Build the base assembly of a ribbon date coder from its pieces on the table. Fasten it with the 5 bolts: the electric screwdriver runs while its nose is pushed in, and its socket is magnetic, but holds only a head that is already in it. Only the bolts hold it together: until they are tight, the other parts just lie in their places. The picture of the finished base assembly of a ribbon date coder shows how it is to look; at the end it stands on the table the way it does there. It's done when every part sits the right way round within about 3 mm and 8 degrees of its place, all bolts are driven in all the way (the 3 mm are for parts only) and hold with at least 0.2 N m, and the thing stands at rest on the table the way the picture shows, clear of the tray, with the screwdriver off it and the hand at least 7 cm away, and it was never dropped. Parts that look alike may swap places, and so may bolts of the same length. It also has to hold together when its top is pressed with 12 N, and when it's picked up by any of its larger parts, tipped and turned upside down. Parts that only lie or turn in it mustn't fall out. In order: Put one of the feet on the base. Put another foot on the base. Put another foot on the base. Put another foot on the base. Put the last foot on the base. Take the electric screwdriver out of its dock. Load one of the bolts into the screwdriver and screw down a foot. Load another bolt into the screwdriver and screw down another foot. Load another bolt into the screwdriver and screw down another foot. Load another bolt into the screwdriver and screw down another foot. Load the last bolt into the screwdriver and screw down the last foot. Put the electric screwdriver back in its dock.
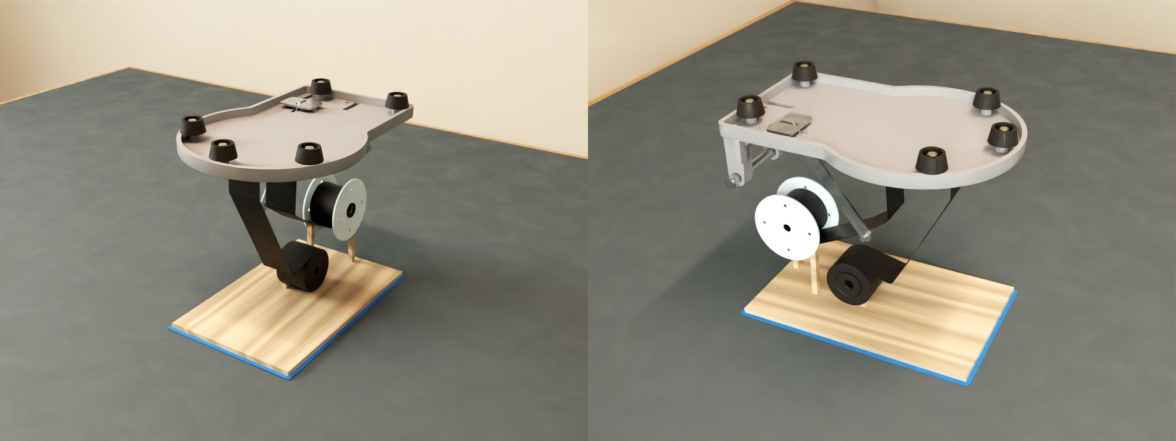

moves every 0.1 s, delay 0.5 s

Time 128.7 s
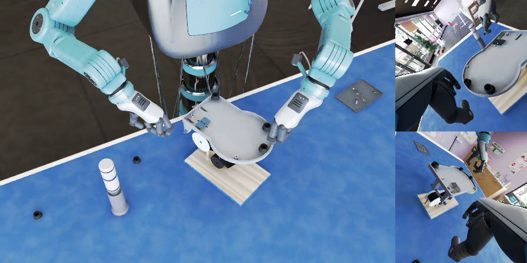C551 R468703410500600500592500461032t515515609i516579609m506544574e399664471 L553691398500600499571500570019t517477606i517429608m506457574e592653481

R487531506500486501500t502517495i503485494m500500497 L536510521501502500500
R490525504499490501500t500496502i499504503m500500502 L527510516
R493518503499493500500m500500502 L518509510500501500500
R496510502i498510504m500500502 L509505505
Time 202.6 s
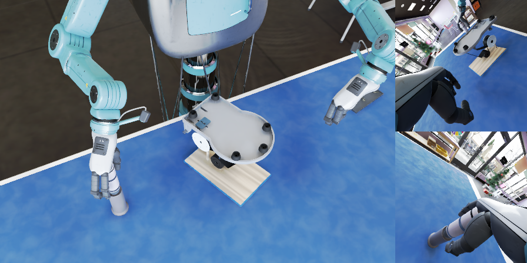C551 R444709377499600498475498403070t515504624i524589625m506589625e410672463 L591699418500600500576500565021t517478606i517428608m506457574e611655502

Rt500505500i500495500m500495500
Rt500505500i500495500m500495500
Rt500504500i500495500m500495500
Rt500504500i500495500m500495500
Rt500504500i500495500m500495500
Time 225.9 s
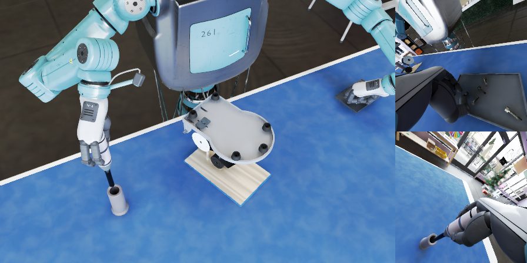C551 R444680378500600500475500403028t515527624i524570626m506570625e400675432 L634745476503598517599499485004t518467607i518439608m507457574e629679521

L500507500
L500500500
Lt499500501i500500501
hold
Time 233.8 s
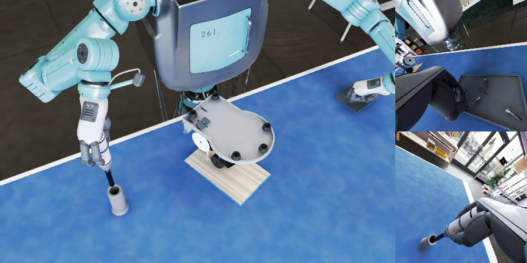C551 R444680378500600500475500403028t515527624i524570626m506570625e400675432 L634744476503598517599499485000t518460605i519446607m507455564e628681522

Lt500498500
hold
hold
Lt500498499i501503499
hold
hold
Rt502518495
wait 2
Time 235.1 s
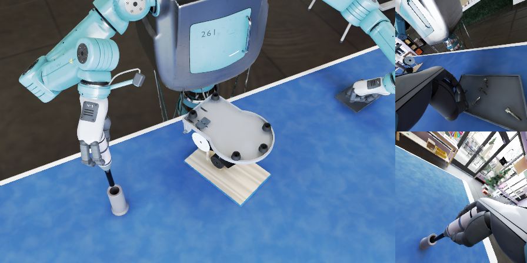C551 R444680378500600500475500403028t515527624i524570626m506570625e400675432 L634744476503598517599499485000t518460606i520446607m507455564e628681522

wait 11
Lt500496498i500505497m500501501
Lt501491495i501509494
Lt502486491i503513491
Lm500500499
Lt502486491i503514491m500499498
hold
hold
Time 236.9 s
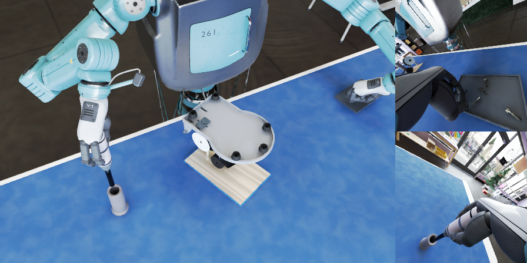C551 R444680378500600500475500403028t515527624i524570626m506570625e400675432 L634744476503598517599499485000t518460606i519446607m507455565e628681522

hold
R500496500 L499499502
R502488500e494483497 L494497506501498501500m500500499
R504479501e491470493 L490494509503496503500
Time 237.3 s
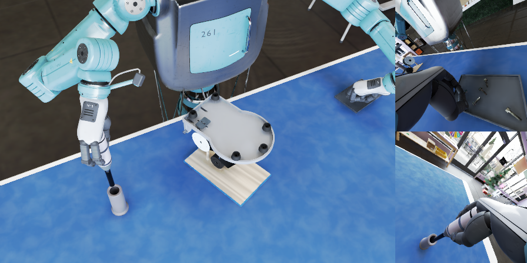C551 R444680378500600500475500403028t515527624i524570626m506570625e400675432 L634744476503598517599499485000t518460605i519446607m507455564e628681522

R509472504500500499500e492462489 L489493506504493505500
R514469506e495459487 L489493502505491506500e503497502
R516469507500500498500e499460488 L489493498505491506500
R517475507e502466490 L491494497505492505500
R518481507501501498500e504471490 L491496497504493505500
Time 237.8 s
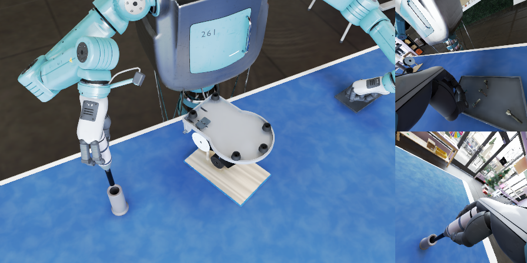C551 R444679378500600500475500403028t515527624i524570626m506570625e399672432 L634743477503598517599499485000t518460606i519447607m507455563e628681523

R518483507501501498500e506473490 L492497496504494505500
R520483507e507475490 L492497496504493505500
R523483508500500497500e510474490 L492496495504493505500
R525484510e512474489 L492496495505492505500
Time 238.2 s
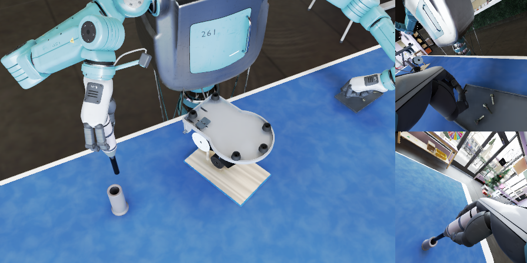C551 R449666380500600500475500403028t515527624i524570626m506570625e397656427 L628740479493597524600507498000t518460606i519447607m507455562e629680525

R527485510501500497500e515475488 L492496494505492505500
R534485510501501497500e522473485 L491495492506490507500e500505497
R542485513501501497500e530471482 L488495491507488508500
R548485515501501497500e537471481 L487496489508487509500
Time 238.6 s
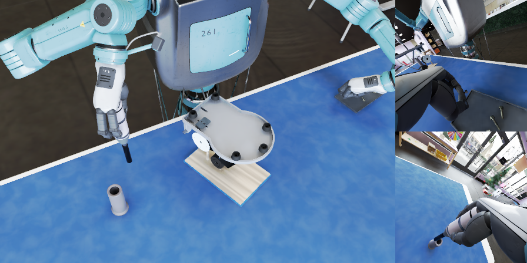C551 R456660382502600501474501403028t515527624i524570626m506570625e399644422 L624738478485595529599514507000t518460606i519447607m507455562e628681523

R551485517501501496500e539468484 L488494487508486509500e495505494
R550488519501501495500e539466490 L487495488508486510500
R550491519501501495500e537462496 L488494488508486510500
R549495518501501496500e537462501 L488497487508486510500
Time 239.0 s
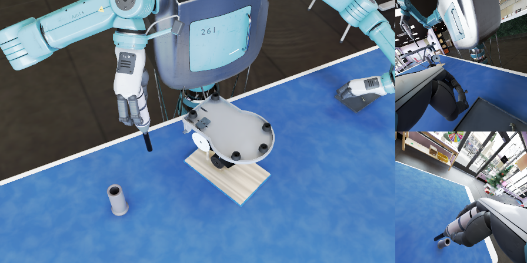C551 R470653387507600502474504404028t515527624i524570626m506570625e406633417 L620736475472590534595521522000t518460606i519447607m507455562e627682521

R550496517501500496500e538462506 L489496486508486509500
R550498517501500496500e539464510 L489497487508486509500
R550499516501501495500e542472509 L489496487508486509500
R550501516501501495500t501518495 L489496486508486509500
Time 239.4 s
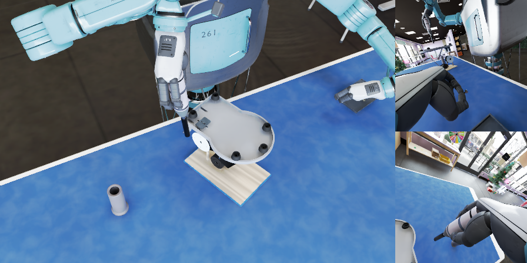C551 R491648393512599503472506404028t515527624i524570626m506570625e422620410 L614733470454581537585529543000t518460606i519447607m507455562e625685519

R550504516501501496500 L488496485508486509500
R550509517501501496500 L488497484508486510500
R549511517501501495500e546500505 L489497484508486510500
R548514517501501495500 L489496484508486509500
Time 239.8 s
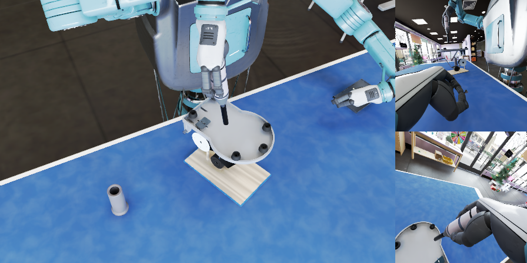C551 R512647400517598504472509405028t515527624i524570626m506570625e439604412 L608731464436569535570533563000t518460606i519447607m507455562e623687518

R547516517500501496500 L488497484508486509500
R545521516500500496500i498490498 L488498484508486509500
R543527514501500496500 L488497483508486510500
R537533511501501496500 L489496482508486509500
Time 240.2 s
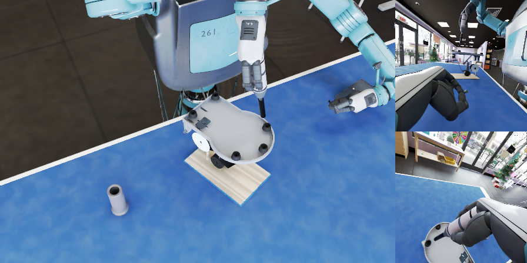C551 R534649407522597506470512405028t515527624i524570626m506570625e459600413 L602729457421555528551532580000t518460606i519447607m507455562e621691520

R530538510t502518495 L489496481508486509500
R520537507500500498500e522526500 L489496480508486509500
R511532504e513528494 L489497480508486510500e492509509
R505524501 L490497478508485509500
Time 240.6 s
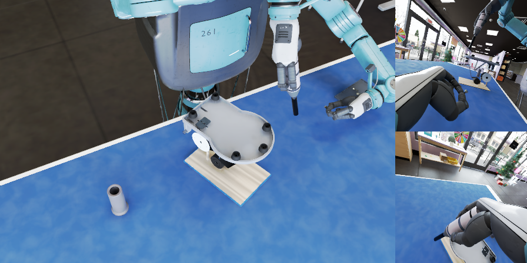C551 R554657414528596506470515406028t515527624i524570626m506570625e479603415 L597727450410541517530527592000t518460606i519447607m507455562e619694523

R503516501e505517495 L490495476508486509500
R501511501 L491498475507487509500t502486491
L494499472506489507500
L495499477504492505500
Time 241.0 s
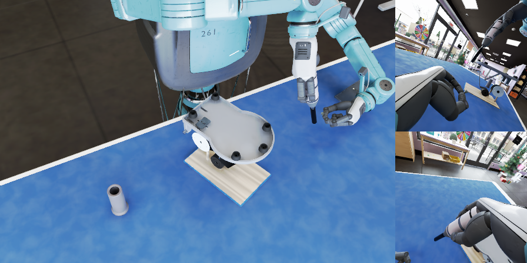C551 R568672418531595507470517406028t515527624i524570626m506570625e492613417 L592725441404527502507517598000t518460606i519447607m507455562e616697527

L495496484502496502500
L492495491
L490494495
L492495498500499500500
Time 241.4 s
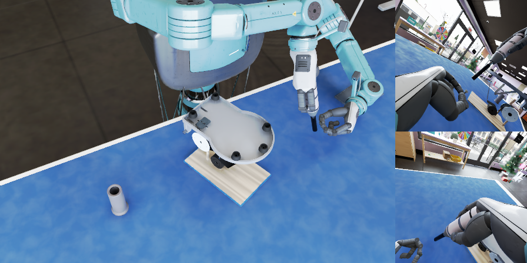C551 R570680418532595507470517406028t515527624i524570626m506570625e494621415 L588723431402515486486505599000t518460606i519447607m507455562e612699527

hold
hold
hold
hold
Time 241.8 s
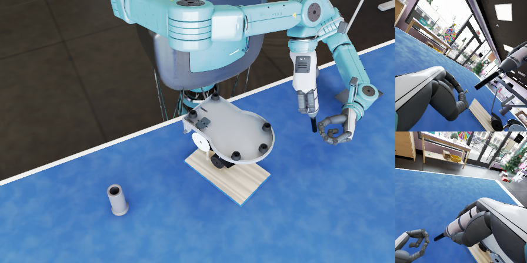C551 R570680418532595507470517406028t515527624i524570626m506570625e494621415 L585722423403511479479500598000t518460606i519447607m507455562e611701524

hold
hold
hold
hold
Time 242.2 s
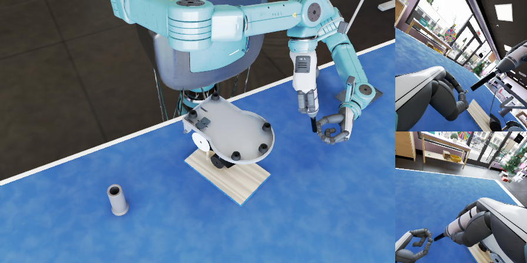C551 R570680418532595507470517406028t515527624i524570626m506570625e494621415 L583720422403511478478500598000t518460606i519447607m507455562e611701525

hold
hold
hold
hold
hold
hold
Ri499490497
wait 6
Rt503518495
hold
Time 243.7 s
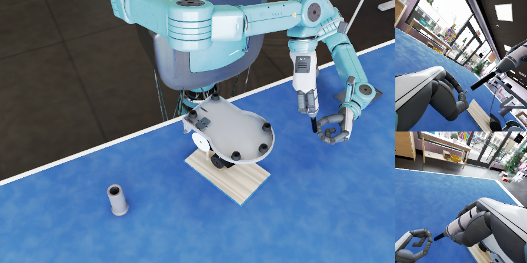C551 R570680418532595507470517406028t515527624i525570625m506570625e494621415 L583720422403511478478500598000t518460606i519447607m507455562e611701525

hold
Rt502518495
hold
L498499499
L495498498
Rm500493498 L493498498
L494497498
L496496498
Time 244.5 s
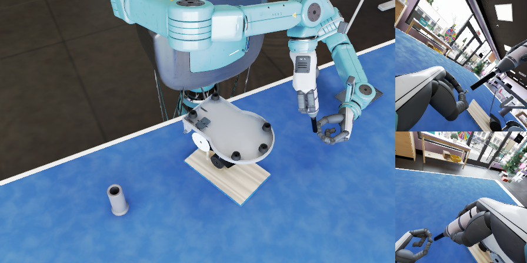C551 R570680418532595507470517406028t515527624i525570625m506570625e494621415 L583720422403511478478500598000t518460606i519447607m507455562e611701525

L498496499
L498498499
L498500498
L498500497
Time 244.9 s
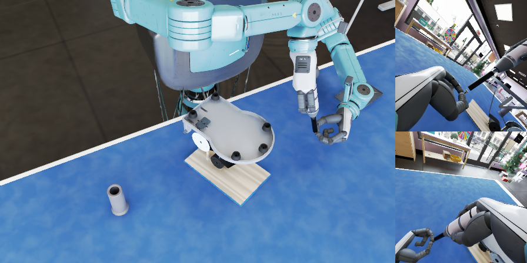C551 R570680418532595507470517406028t515527624i525570625m506570625e494621415 L582720422403511478478500598000t518460606i519447607m507455562e610701525

L500500498
L502499500
L503498503
hold
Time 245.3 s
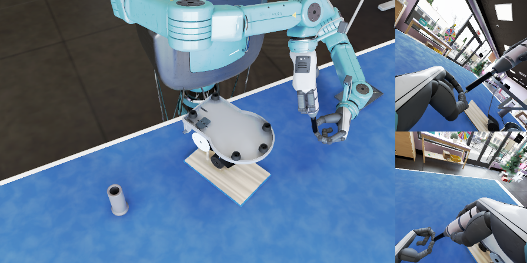C551 R570680418532595507470517406028t515528624i525570625m506570625e494621415 L580719421403511478478500598000t518460606i519447607m507455562e611701525

L499499502i503514490
L497500500
L497501497
L498500497
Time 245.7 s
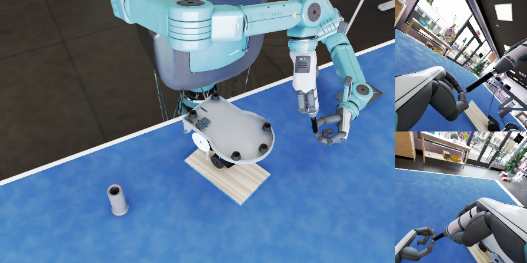C551 R570680418532595507470517406028t515528624i525570625m506570625e494621415 L581719420403511478478500598000t518460606i519447607m507455562e610701524

L500499498
L502498500
L502497503
L501498503
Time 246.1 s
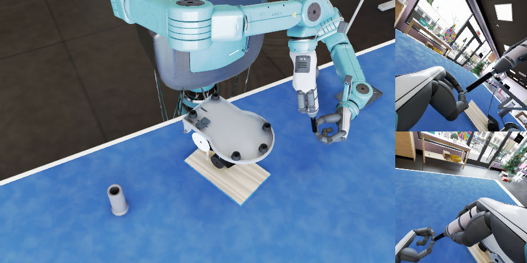C551 R570680418532595507470517406028t515528624i525570625m506570625e494621415 L580719421403511478478500598000t518460606i519447607m507455562e611701525

L499500500
L498500499
hold
hold
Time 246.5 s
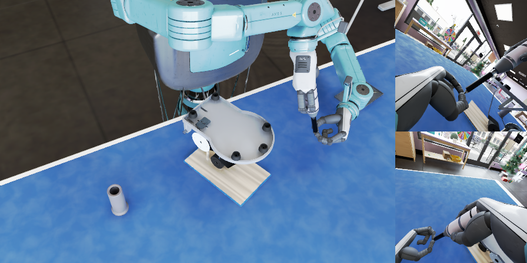C551 R570680418532595507470517406028t515528624i525570625m506570625e494621415 L581719420403511478478500598000t518460606i519447608m507455562e610701524

hold
hold
hold
hold
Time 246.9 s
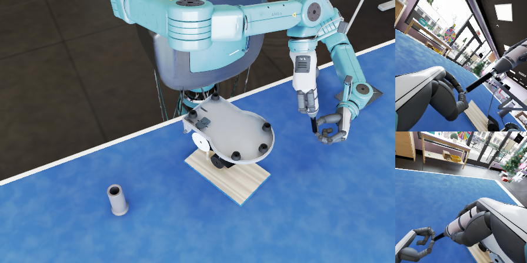C551 R570680418532595507470517406028t515528624i525570625m506570625e494621415 L580719421403511478478500598000t518460606i519447608m507455562e610701525

Lt502486492
hold
hold
hold
Ri498490498
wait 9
L499500499
L498500497
L499500497
L501499498
Ri498489497 L502498501
L502498503
L500498503
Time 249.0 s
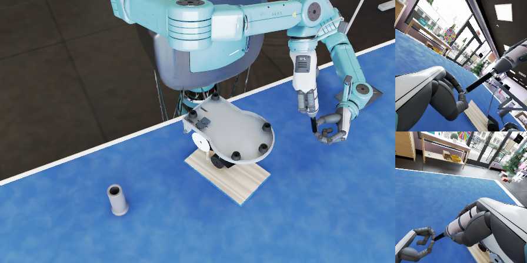C551 R570680418532595507470517406028t515528624i524570626m506570625e494621415 L580719421403511478478500598000t518460606i519447608m507455562e610701525

L498499502t503486491
L497500499
L497501497e503501497
L499500497
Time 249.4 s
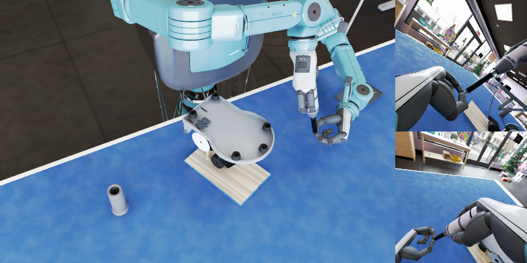C551 R570680418532595507470517406028t515528624i524571626m506570625e494621415 L580718420403511478478500598000t518460606i519447608m507455562e610701524

L501499498
L502497501
L501498503
hold
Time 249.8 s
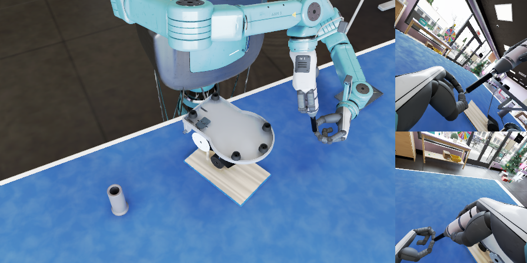C551 R570680418532595507470517406028t515528624i524570625m506570625e494621415 L580718421403511478478500598000t517460606i519447608m507455562e610701525

L499500500
hold
hold
Rt501517495
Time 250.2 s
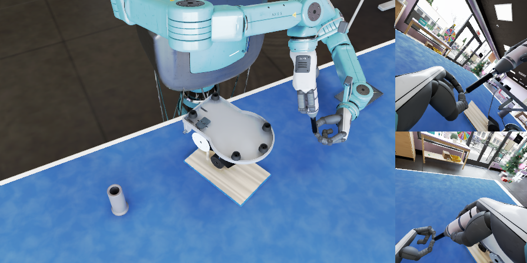C551 R570680418532595506470517406028t515528624i524570625m506570625e494621415 L580718420403511478478500598000t518460606i519447608m507455562e611701524

hold
hold
hold
hold
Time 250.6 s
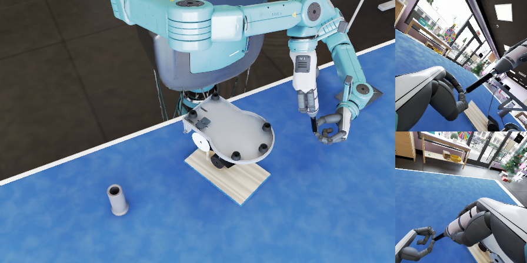C551 R570680418532594507470517406028t515528624i524570625m506570625e494621415 L580718420403511478478500598000t518460606i519447608m507455562e611701525

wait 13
Rt502517495 L499497500t504486492
L499496500
L498495500
L498495500
L498495499t503486491
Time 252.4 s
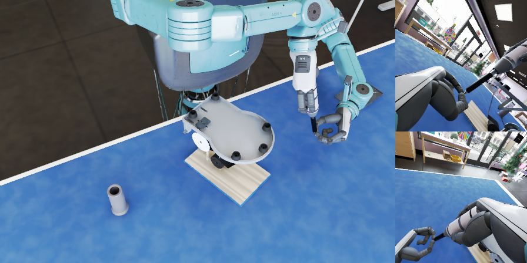C551 R570680418532595507470517406028t515528624i524570625m506570625e494621415 L580718420403511478478500598000t518460606i519447608m507455562e611701525

L498496499
L498495499
L498495500
L498495500
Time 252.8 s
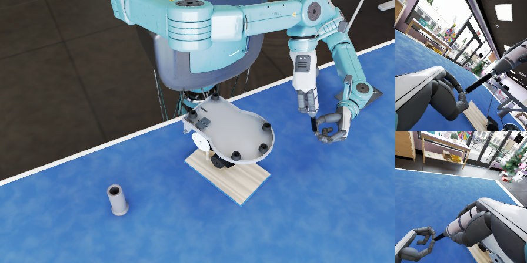C551 R570680418532594507470517406028t515528624i524570625m506570625e494621415 L580717421403511478478500598000t518460606i519446608m507455562e612701525

hold
Rt503518495
Lt504486492
Rt504518495 L499499499
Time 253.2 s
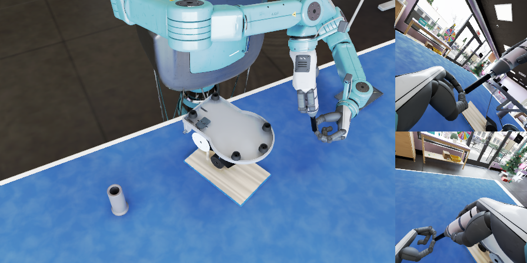C551 R570680418532595507470517406028t514528624i524570625m506570625e494621415 L579716420403511478478500598000t517460606i519447608m507455562e612701525

L500500499
hold
hold
L499498500
